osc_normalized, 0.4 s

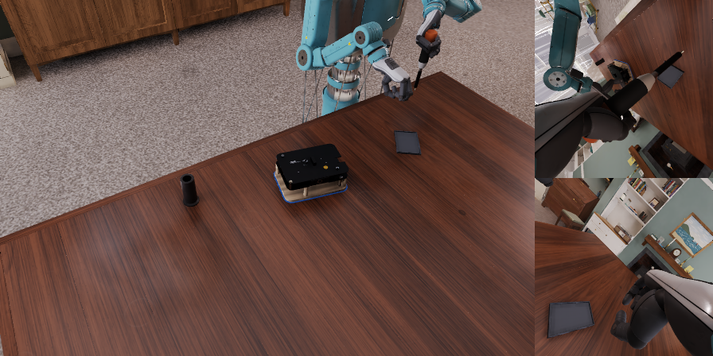R 484 -280 925, 26 0 -97, 97 0 26, 6, tips 17 32 106, 18 62 108, 7 44 74. L 476 -100 1030, 95 -16 -27, 23 94 24, 0, tips 37 -65 102, 19 -34 73, 5 -34 72. Base. Camera 1125 -1255 1698, -56 41 -72, 59 81 0

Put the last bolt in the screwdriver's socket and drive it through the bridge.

[0.000, 0.000, 0.000, 0.000, 0.000, 0.000, 0.88, 0.000, 0.000, 0.000, 0.000, 0.000, 0.000, 0.000, 0.000, 0.000, 0.000, 0.000, 0.000, 0.000, 0.000, 0.000, 1.00, 0.000, 0.000, 0.000, 0.000, 0.000, 0.000, 0.000, 0.000, 0.000, 0.000, -0.053, 0.000]
